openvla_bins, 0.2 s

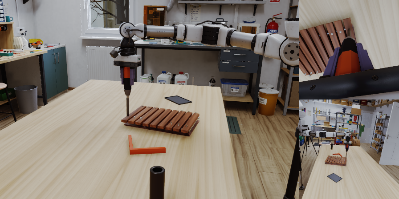R -97 -77 1239, -1 96 29, -92 -12 36, 31. Base. Camera 494, 1 -96 -29

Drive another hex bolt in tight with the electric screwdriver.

128 127 128 128 128 128 0 128 128 128
